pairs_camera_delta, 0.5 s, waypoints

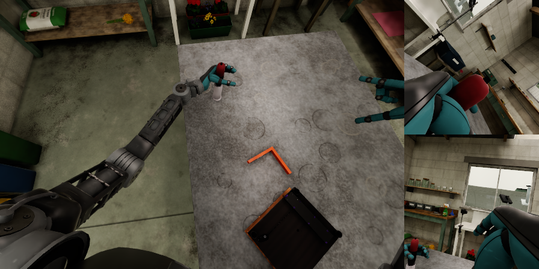R 428 -93 449, -58 -12 81, -10 -97 -22, 67, tips 15 -9 124, 16 101 125, 6 44 74, -10 40 66. L 126 -243 704, 99 13 -5, -14 92 -36, 59, tips 21 -3 127, 22 -70 125, 4 -85 124, -13 -94 123. Base. Camera 739, 0 -36 -93

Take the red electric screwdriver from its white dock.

R: grip=-1 thumb thumb_x=+0 thumb_y=+0 thumb_z=+1 index index_x=+0 index_y=+2 index_z=+0 middle middle_x=+0 middle_y=+0 middle_z=+0 ring ring_x=+0 ring_y=+0 ring_z=-1 | L: grip=-59 thumb thumb_x=+13 thumb_y=-59 thumb_z=-22 index index_x=-1 index_y=+28 index_z=-61 middle middle_x=+2 middle_y=+45 middle_z=-58 ring ring_x=+3 ring_y=+57 ring_z=-63 | base forward=+0 left=+0 turn_left=+0.0
